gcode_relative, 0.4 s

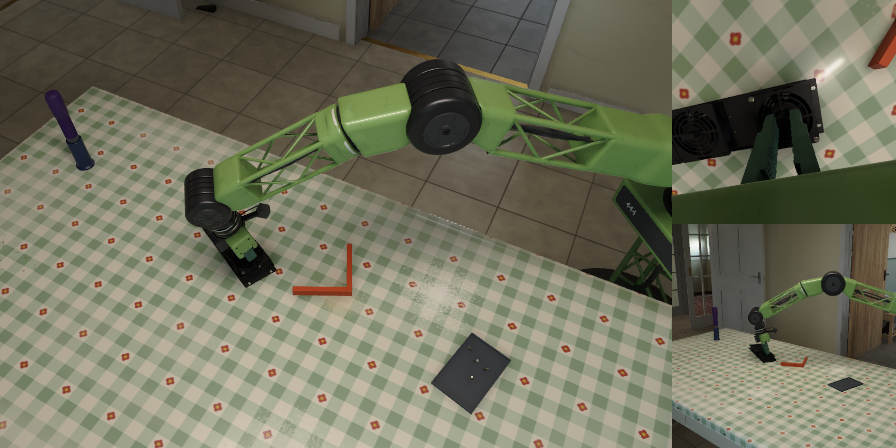R 1066 -193 35, -24 -9 -97, -38 92 1, 16. Base. Camera 1068 584 1084, -16 -60 -78, -97 25 0

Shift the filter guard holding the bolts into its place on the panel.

G91 G1 X-0.2 Y-0.7 Z-1.9 A0.0 B0.0 C0.0 S0.0
